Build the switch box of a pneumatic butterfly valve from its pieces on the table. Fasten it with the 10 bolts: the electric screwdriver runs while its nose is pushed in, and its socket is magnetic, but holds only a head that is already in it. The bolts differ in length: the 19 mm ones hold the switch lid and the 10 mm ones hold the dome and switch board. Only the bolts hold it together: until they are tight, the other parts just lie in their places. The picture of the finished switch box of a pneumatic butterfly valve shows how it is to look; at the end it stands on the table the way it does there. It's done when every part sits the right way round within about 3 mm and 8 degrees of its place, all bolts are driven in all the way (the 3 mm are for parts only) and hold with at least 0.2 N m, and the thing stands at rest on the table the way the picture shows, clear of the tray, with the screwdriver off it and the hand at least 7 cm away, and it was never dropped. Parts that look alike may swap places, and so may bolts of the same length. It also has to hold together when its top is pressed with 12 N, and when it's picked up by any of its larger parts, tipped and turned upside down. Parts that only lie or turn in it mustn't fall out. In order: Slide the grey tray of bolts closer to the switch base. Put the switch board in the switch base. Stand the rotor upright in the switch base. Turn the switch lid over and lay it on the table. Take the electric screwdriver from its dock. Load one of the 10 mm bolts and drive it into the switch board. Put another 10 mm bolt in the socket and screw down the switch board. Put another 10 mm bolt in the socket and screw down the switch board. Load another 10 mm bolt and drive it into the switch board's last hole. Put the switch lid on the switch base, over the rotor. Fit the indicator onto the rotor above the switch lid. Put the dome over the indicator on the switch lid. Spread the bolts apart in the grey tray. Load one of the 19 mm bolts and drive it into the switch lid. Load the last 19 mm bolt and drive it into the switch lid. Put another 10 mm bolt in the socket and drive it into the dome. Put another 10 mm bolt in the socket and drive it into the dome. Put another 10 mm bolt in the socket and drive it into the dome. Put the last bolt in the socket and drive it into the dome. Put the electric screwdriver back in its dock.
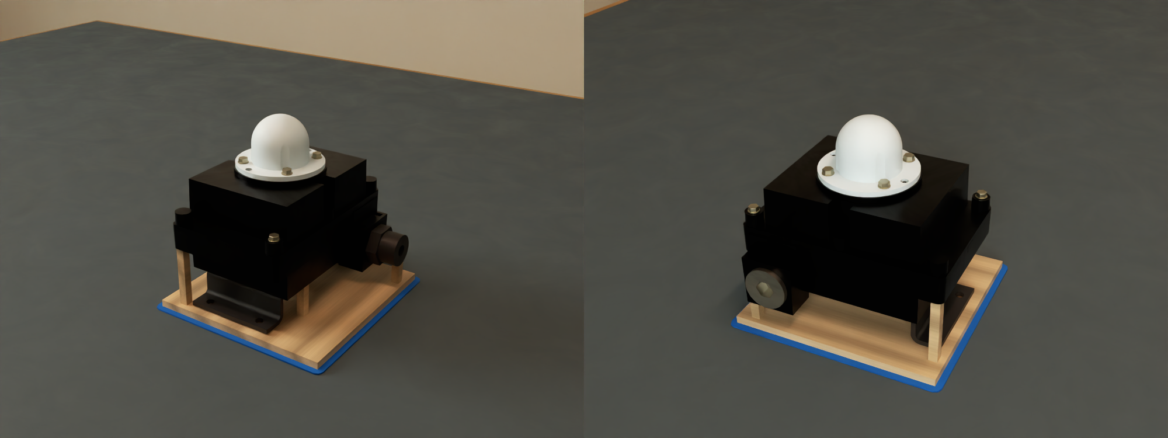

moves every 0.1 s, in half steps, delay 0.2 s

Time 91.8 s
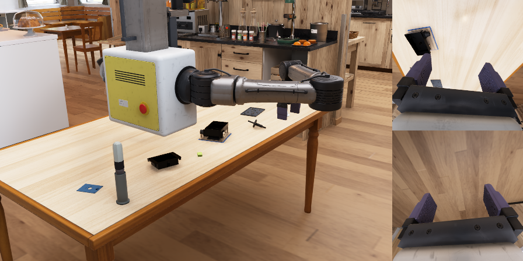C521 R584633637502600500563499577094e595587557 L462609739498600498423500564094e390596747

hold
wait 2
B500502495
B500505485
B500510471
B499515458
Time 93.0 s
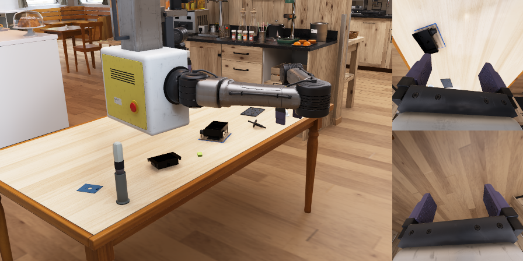C521 R581633621502600500575499566094e578587540 L476609741498600499434500575094e406596761

B491530418
B490529420
B489527423
B488524429
B488521436
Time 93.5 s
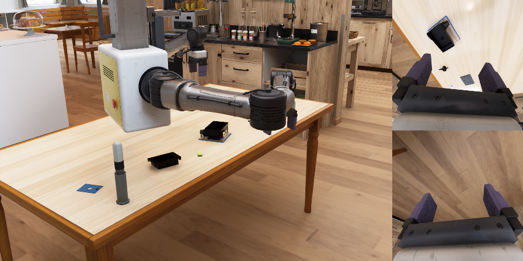C521 R562633591502600500591498540094e531587513 L499609737497600499460500592094e442596778

B489517446
B491513458
B494509471
B497505484
hold
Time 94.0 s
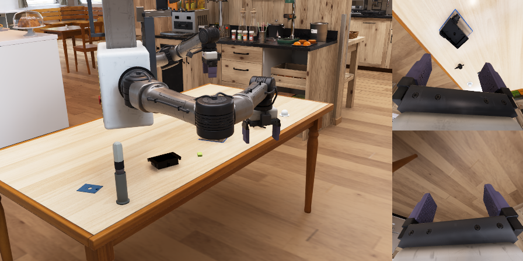C521 R546633574502600499597499523094e505587504 L511609730497600500478500597094e459596780

hold
hold
hold
hold
hold
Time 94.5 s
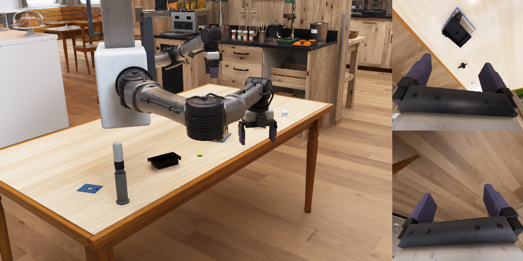C521 R543633572502600499598499520094e501587503 L513609728498600500480500598094e462596780

hold
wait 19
L500500500500500500460
L506504508500506500460
L511512518502516498460e486488508
L523526539506534496500e472476513
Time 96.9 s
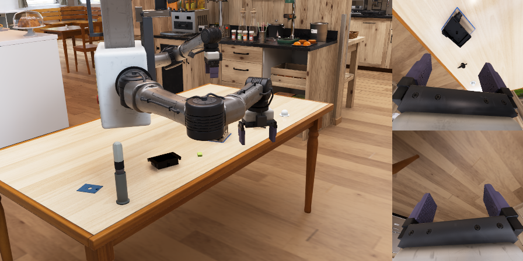C521 R543633572502600499598499520094e500587503 L513609729498600500482500598094e461596780

R500500502 L532536559508552492460
L542546575508566490460e462498515
Re500504500 L548556580510574490460
L551556584512576490460
L551554584514578490460
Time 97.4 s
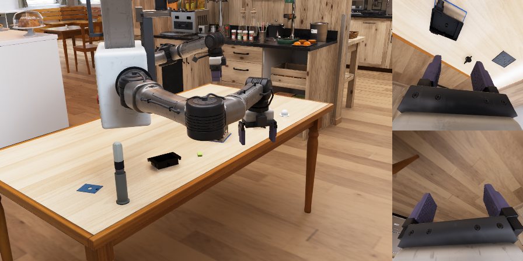C521 R543633572502600499598499520094e501587503 L521618741504600505521494598055e455593783

L551558584516576493460
L549556586520576493467
L547556584520576495500
L547558584522576495500
L549558584522574495500
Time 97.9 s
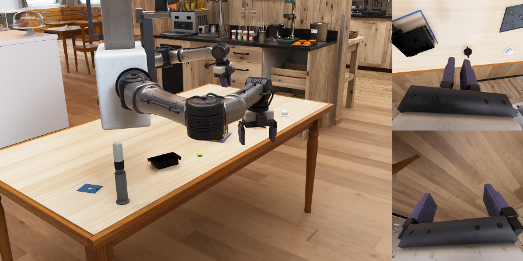C521 R543633572502600499598499520094e501587503 L535631762516598512576480562010e450597784

L549560584526574497500
L549558582528574497500
L552556580528572499500
L550556580528572499500
L550556580530572499500
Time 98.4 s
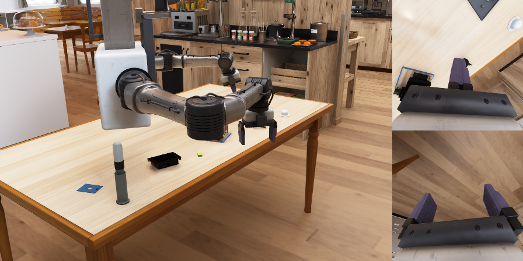C521 R543633572502600499598499520094e501587503 L548646781528594518596472498000e451601783

L547558582534570501500
L549556582536570501500
L549556582536568501500
L548552580534566503500e561518466
L540544565530554503500
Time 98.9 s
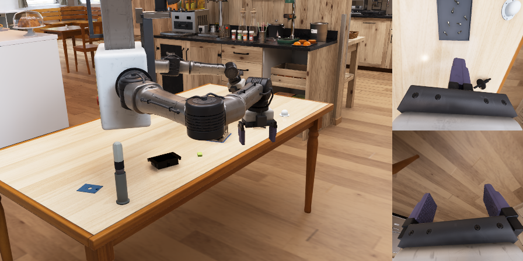C521 R543633572502600499598499520094e501587503 L560660801539589522575483436000e460606779

L531530545522538501500
L517520523512520500500
L506510510
L502502502502502498500
L500500500
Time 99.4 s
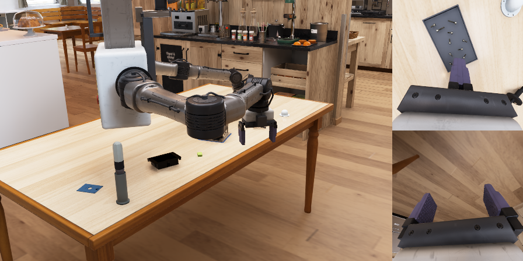C521 R543633572502600499598499520094e501586503 L567669813546586524548499412000e472610772

hold
hold
hold
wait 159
L502504500500498500500
L502510500500492500500
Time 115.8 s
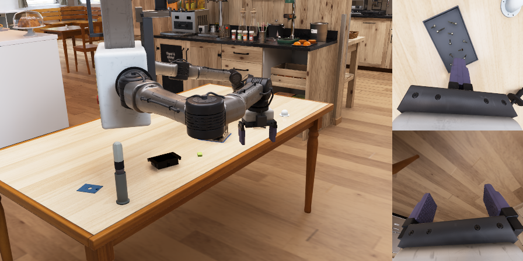C521 R543633572502600499598499520094e501586503 L567669813547585524548499412000e472611772

L504520498500482500500
L506532496500472500500
L508540494500464500500
L508544494500460500500
L508542494500466500500
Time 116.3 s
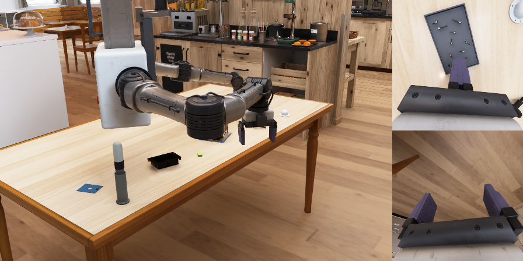C521 R543633572502600499598499520094e501586503 L568674813543585530560498420000e475612770

L506534494500476500500
L502526498500486502500
L500520500
L500514500500498500500
L500510500
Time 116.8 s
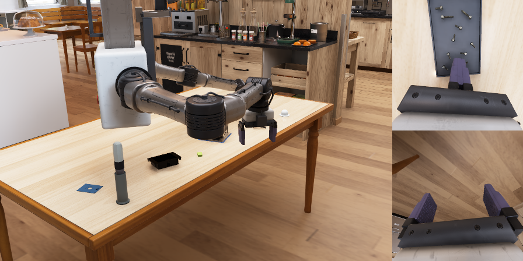C521 R543633572502600499598499520094e501586503 L570683812534586539576499436000e483617762

hold
L500502500
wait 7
L496502498
L490502494500500502500
L478502489498500502500
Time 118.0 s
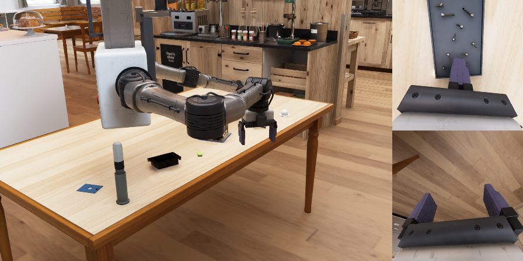C521 R543633572502600499598499520094e501586503 L570684812534585539577498436000e484618761

L469502483496500504500
L455504477
L445506468496500504500
L439510462
L443504468
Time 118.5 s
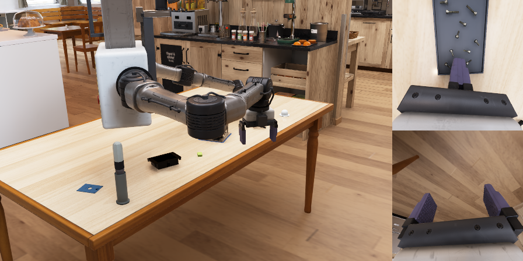C521 R544632573502600499598498520094e501586503 L564683809533586538577498436000e472617770

L449498474
L449498476
L445502472
L445502472
L447502472
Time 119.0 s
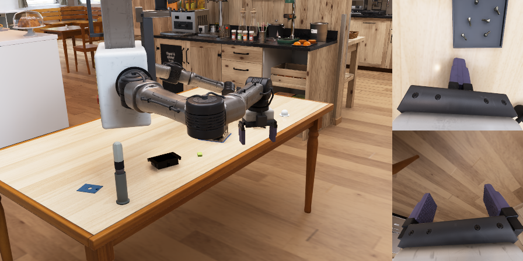C521 R543633572502600499598498520094e501586503 L551684802533587537577498436000e459614777

L447500474
L447502474
L445502474
L447502474
L447502476
